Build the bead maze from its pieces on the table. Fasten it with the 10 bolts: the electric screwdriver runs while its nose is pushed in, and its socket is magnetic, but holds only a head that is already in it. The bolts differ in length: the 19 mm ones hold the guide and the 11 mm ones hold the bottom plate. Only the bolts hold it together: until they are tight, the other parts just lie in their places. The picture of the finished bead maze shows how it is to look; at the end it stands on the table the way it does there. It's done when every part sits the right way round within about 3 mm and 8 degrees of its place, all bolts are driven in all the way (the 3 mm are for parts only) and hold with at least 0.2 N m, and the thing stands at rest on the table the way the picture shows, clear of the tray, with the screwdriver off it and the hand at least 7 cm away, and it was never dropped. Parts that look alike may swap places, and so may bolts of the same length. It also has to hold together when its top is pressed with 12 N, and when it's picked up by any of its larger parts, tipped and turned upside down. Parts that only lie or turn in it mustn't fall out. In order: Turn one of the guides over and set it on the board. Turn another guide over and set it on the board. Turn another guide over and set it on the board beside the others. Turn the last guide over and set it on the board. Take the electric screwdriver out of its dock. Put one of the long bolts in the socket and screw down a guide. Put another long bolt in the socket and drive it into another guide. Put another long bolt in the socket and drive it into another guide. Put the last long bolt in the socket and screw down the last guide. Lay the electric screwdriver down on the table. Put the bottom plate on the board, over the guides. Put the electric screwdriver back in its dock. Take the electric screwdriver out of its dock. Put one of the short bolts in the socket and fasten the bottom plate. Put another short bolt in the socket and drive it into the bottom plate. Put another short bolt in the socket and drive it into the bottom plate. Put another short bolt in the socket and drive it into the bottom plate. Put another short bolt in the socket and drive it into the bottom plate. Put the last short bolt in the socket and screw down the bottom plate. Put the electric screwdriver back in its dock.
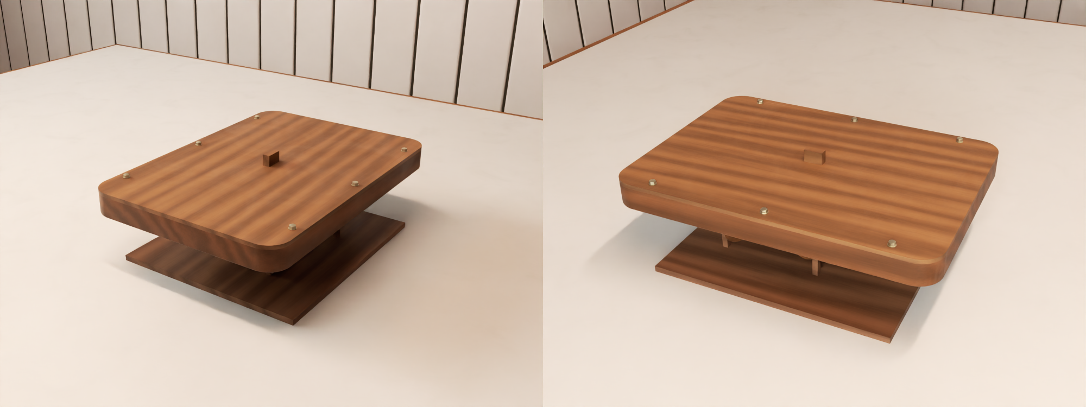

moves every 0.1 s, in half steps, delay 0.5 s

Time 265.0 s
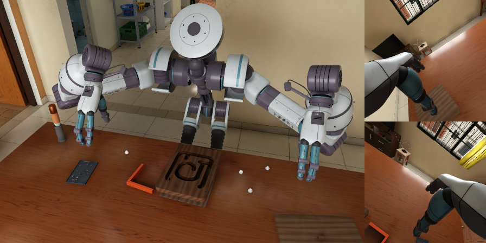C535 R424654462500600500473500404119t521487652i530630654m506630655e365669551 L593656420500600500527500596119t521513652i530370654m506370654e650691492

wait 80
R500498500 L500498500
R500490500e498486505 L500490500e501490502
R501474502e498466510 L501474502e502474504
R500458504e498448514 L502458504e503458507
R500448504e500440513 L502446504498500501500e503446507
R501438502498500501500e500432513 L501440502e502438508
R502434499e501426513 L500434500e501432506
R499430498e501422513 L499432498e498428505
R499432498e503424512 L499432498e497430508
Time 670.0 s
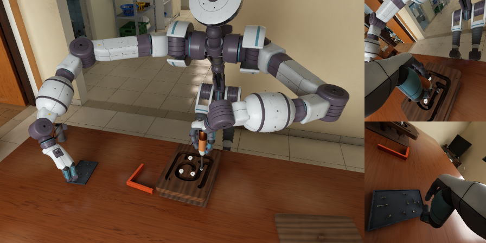C535 R372738486500600500569500427006t524540633i527576635m508555592e376636600 L520695486498600498559500419029t521470653i534421654m509420654e640648492

Lt502473492i498514496m500514495
hold
hold
Li498513496
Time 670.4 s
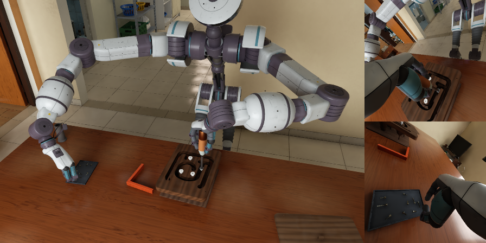C535 R372738486500600500569500427006t524540633i527576635m508555592e376636600 L520695486498600498559500419026t521467653i534422654m509421654e640648492

hold
hold
hold
hold
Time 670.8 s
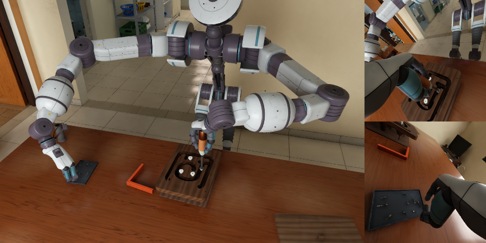C535 R372738486500600500569500427006t524540633i527576635m508555592e376636600 L520695486498600498559500419025t521467653i534422654m509421654e640648492

hold
hold
hold
hold
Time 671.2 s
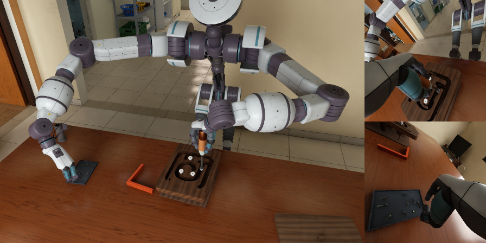C535 R372738486500600500569500427006t524540633i527576635m508555592e376636600 L520695486498600498559500419025t521467653i534422654m509421654e640648492

hold
hold
hold
hold
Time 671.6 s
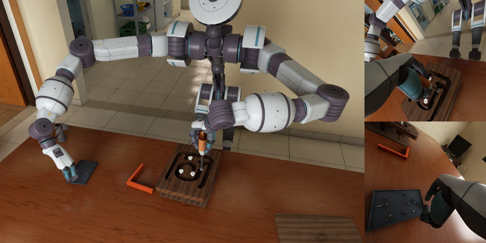C535 R372738486500600500569500427006t524540633i527576635m508555592e376636600 L520695486498600498559500419025t521467653i534422654m509421654e640648492

hold
hold
Lm499514494
hold
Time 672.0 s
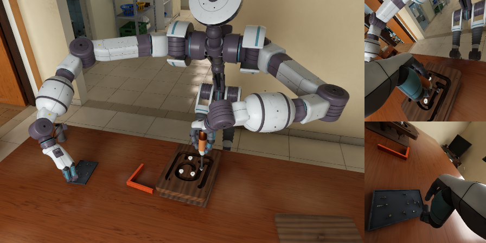C535 R372738486500600500569500427006t524540633i527576635m508555592e376636600 L520695486498600498559500419025t521467653i534422654m509421654e640648492

hold
hold
hold
hold
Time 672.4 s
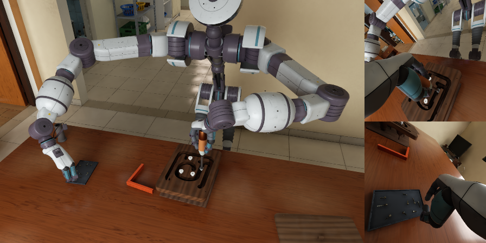C535 R372738486500600500569500427006t524540633i527576635m508555592e376636600 L520695486498600498559500419025t521467653i534422654m509421654e640648492

hold
hold
hold
Li498512496
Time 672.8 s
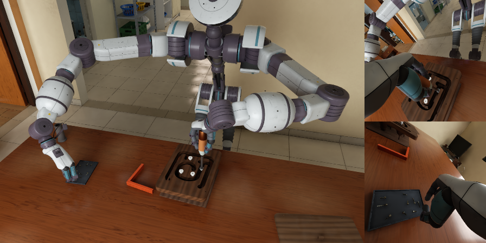C535 R372738486500600500569500427006t524540633i527576635m508555592e376636600 L520695486498600498559500419025t521467653i534422654m509421654e640648492

hold
hold
hold
hold
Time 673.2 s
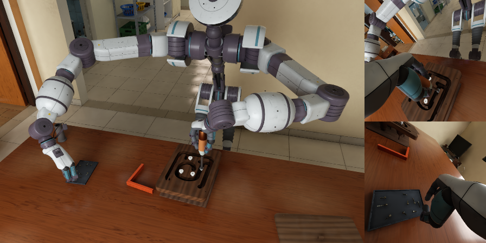C535 R372738486500600500569500427006t524540633i527576635m508555592e376636600 L520695486498600498559500419025t521467653i534422654m509421654e640648492

hold
hold
Lt502473492
hold
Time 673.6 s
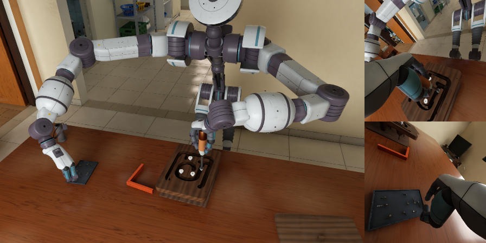C535 R372738486500600500569500427006t524540633i527576635m508555592e376636600 L520695486498600498559500419025t521467653i534422654m509421654e640648492

hold
hold
hold
hold
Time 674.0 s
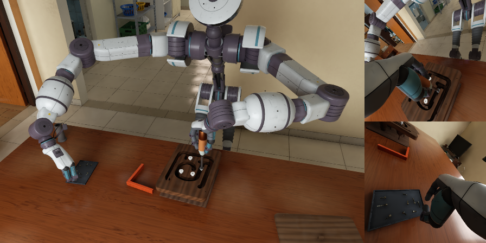C535 R372738486500600500569500427006t524540633i527576635m508555592e376636600 L520695486498600498559500419025t521467653i534422654m509421654e640648492

hold
hold
hold
hold
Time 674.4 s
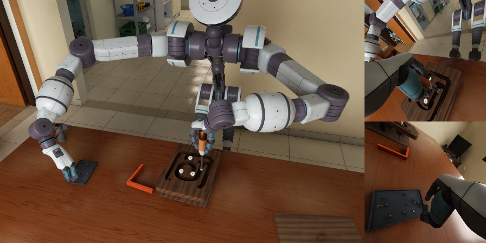C535 R372738486500600500569500427006t524540633i527576635m508555592e376636600 L520695486498600498559500419025t521467653i534422654m509421654e640648492

Lt501473492
hold
hold
hold
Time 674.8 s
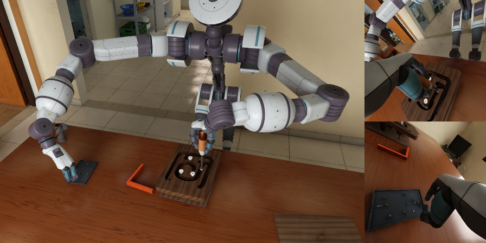C535 R372738486500600500569500427006t524540633i527576635m508555592e376636600 L520695486498600498559500419025t521467653i534422654m509421654e640648492

hold
hold
hold
hold
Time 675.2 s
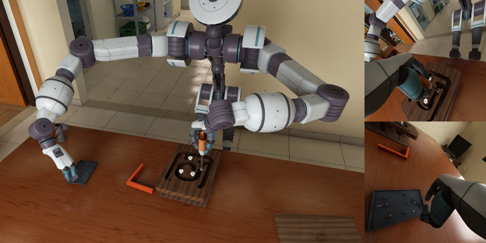C535 R372738486500600500569500427006t524540633i527576635m508555592e376636600 L520695486498600498559500419025t521467653i534422654m509421654e640648492

R504502503500504500500t500503500i500497500 L499498498
R511506508500510500500t500503499i500499499m500500499
R519512518500520500500t500503499i500498499m500500496 L500492500
R526518528500530500500t500502499i500498499e489500552 L501484502
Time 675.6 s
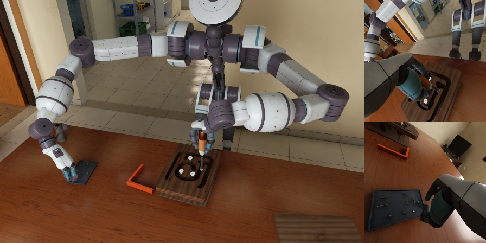C535 R372738486500600500569500427006t524540633i527576635m508555592e376636600 L520695486498600498559500419025t521467653i534422654m509421654e640648492

R528520527500530500500m500500496 L499470503
R519518518498520501500i500499500m500500496e492510535 L499452503m499515494
R511520510498510501500t500501500m500500496 L494446505e493482494
R504516503m500500496e497520512 L485438505t503473492
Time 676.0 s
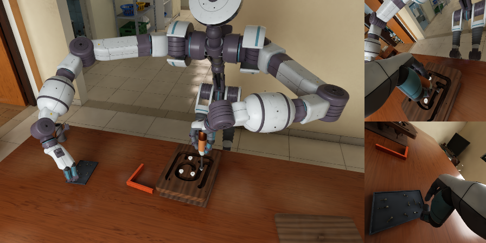C535 R374739487500600500565500424002t524542633i527575634m508555592e376636602 L520695485498600498559500419025t521467653i534422654m509421654e639648492

R502502495t500501500i500499500 L464426512498498501500e473460489
Rt500499501i500501501m500497506 L448444526
Rm500499509 L431436532499498503500
Rm500501508 L423446538501498502500
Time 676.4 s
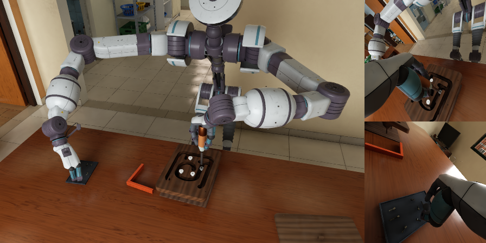C535 R378744492500600500551500414000t524544632i527573634m508555586e374635610 L520689486498600498559500419025t520467653i534423654m509421654e639646491

Rt501497502m500501502 L420442542
Rm500501501 L420442546500498500500
Rt501496503m500500501 L421444552
Rt500496503 L423444553501498502500e431458490
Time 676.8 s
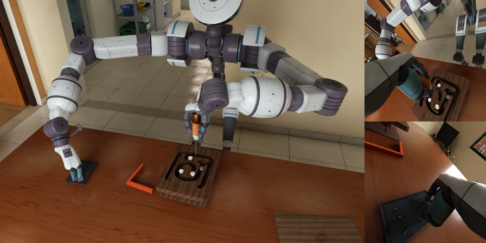C535 R379744492500600499550500414000t524545632i527573634m508553587e374637611 L512676489498600498560499420025t521467653i534423654m509422654e634640489

Rt500496504e499510503 L425444557
Rt500498502 L428444558e431456495
Rt500501499 L430450563500498500500
L430442563500498500500
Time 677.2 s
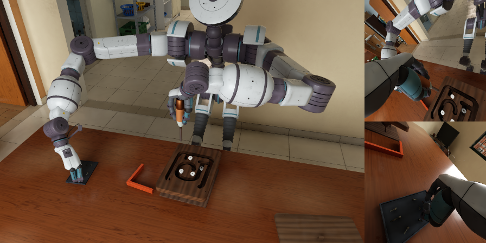C535 R379744491500600500550500414000t524545631i527574635m509554592e374637611 L496665498498600498561500421025t521467653i534423654m509422654e620634485

L439456559
L450470545
L468486530500500500500
L485498516
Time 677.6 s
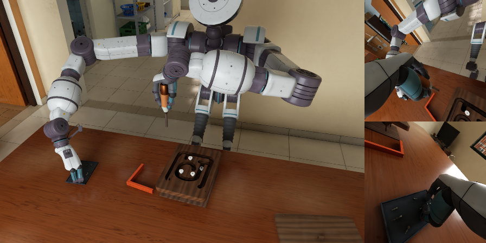C535 R379745492500600500550500414002t524542634i527574635m508554593e374638611 L481654510497600498561500421025t521467653i534423654m509422654e605626483

L494502507
L501502502
hold
hold
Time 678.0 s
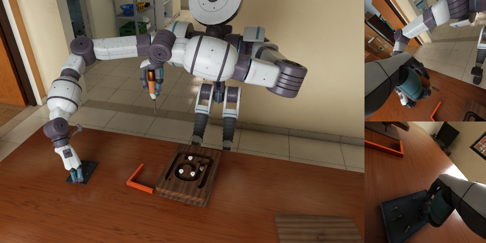C535 R378745492500600500550500414002t524542633i527574635m508554593e374638611 L469646521498600498562500422025t521467653i534423654m509422654e591618484

hold
hold
L500498500
R500502500 Lm499515493
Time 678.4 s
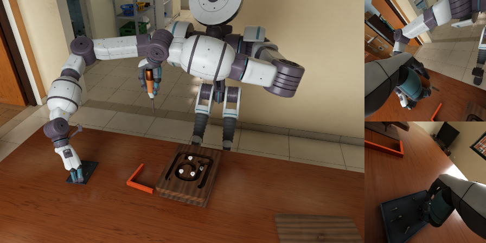C535 R379745492500600500550500414002t524542633i527574635m508554593e374638611 L468647522498600498562500422025t521467653i534423654m509422654e589617484

hold
R500502500
R500502500
Rt500502500i500499501
Rt500505500i500496501
hold
Rt500504500i501495500
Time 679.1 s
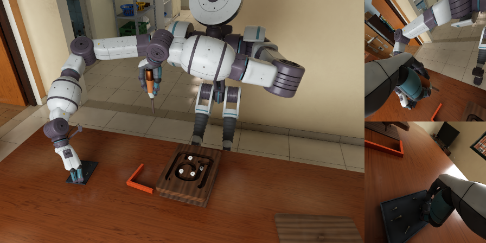C535 R379745492500600500550500414002t524542633i527574635m508554593e374638611 L468647522498600498562500422025t521467653i534423654m508422654e589617484

Rt500504500i501495500
hold
Rt500500499i499500500
Rt500501498i500499499m500500498
Rt500503498i500497498m500499496
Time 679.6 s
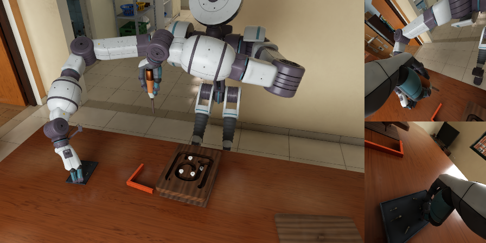C535 R379745492500600500550500414000t524546633i527571635m509554593e374638611 L468647522498600498562500422025t521467653i534423654m508422654e589617484

R500502500t501504499i501496499
Rt501504499i501496499m500500496
Rt500503499m500500496
Ri500497499m500500496
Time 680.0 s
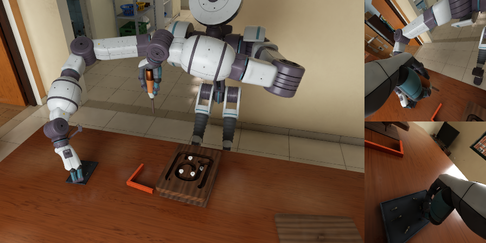C535 R379745492500600500550500414000t524549633i528567635m509554593e374638611 L468647522498600498562500422025t521467653i534423654m508422654e589617484

Rm500500496
Rm500500497
Ri500498499m500501498
hold
